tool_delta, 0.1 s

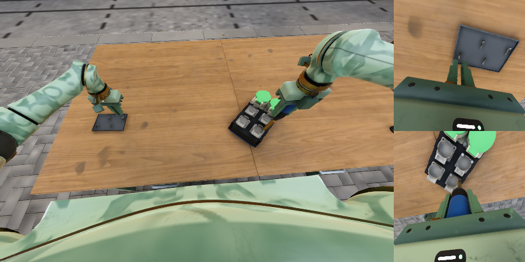R 292 374 265, 0 100 2, 100 0 9, 36. L -372 514 365, 0 100 0, -100 0 -1, 9. Base. Camera 562, 0 89 46, 100 0 0

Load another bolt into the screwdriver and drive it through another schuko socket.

R500500504500501500490 L500500500500500500501 B500500500
